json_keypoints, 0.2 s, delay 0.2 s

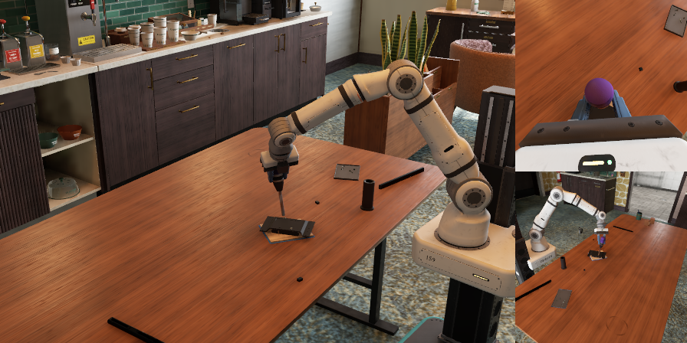R 330 -519 171, -36 -37 -86, -84 53 13, 37. Base. Camera 1685 611 930, -69 -62 -39, -67 74 0
{"arm": {"points": [373.5, -474.5, 273.9, 353.8, -534.0, 167.6, 305.9, -503.6, 174.9]}, "base": [0.0, 0.0, 0.000]}

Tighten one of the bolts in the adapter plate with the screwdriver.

{"arm": {"points": [369.9, -430.5, 273.0, 336.5, -497.0, 178.3, 319.0, -485.5, 178.7]}, "base": [0.0, 0.0, -0.001]}
